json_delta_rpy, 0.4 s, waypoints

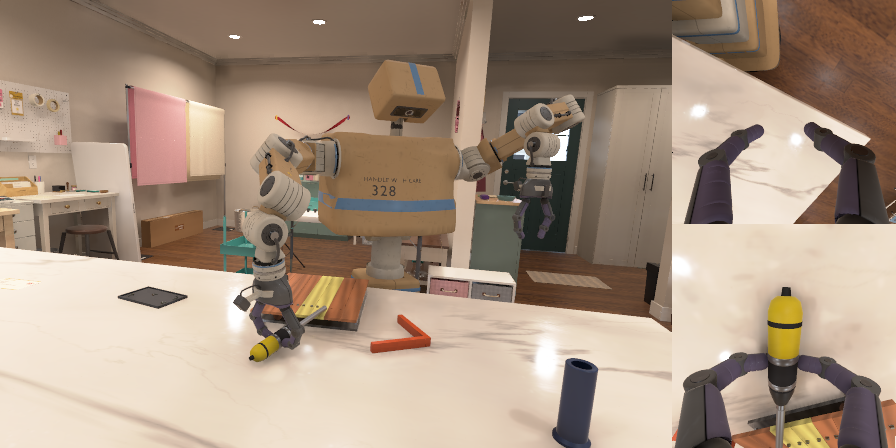R 467 -426 16, -10 13 -99, -80 -60 0, 28, tips 0 -23 130, 0 21 130. L 330 279 201, 0 -1 -100, 0 100 -1, 47, tips 0 32 146, 0 -32 147. Base. Camera 1216 -539 378, -95 28 -16, 28 96 4

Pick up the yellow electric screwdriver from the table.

{"right": {"position": {"x": 0.1, "y": 0.1, "z": 0.0}, "grip": 0.08, "thumb": {"thumb_x": 0.0, "thumb_y": 15.2, "thumb_z": -7.1}, "index": {"index_x": 0.0, "index_y": -22.3, "index_z": -11.3}}, "left": {"position": {"x": 0.0, "y": -0.2, "z": 0.1}, "rotation": {"roll": 0.1, "pitch": 0.0, "yaw": 0.0}, "thumb": {"thumb_x": 0.0, "thumb_y": -0.1, "thumb_z": 0.0}, "index": {"index_x": 0.0, "index_y": 0.3, "index_z": 0.0}}, "base": {"forward": 0.1, "left": 0.2, "turn_left": 0.0}}
